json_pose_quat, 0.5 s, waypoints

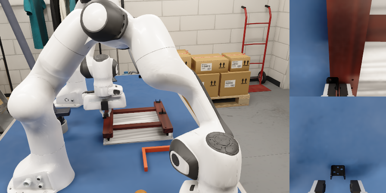R 526 -696 37, 0 0 -100, 88 -48 0, 36. L 243 -10 74, -1 0 -100, 100 0 -1, 6. Camera 319 -1138 618, 9 92 -38, 99 -11 -3
{"right": {"position": [0.526, -0.696, 0.037], "rotation": [0.000, -0.860, -0.510, 0.001], "gripper": 0.036}, "left": {"position": [0.243, -0.010, 0.074], "rotation": [0.002, -0.707, -0.707, 0.004], "gripper": 0.006}}

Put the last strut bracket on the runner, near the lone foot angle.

{"right": {"position": [0.527, -0.695, 0.026], "rotation": [0.000, -0.862, -0.507, 0.001]}, "left": {"gripper": 0.008}}
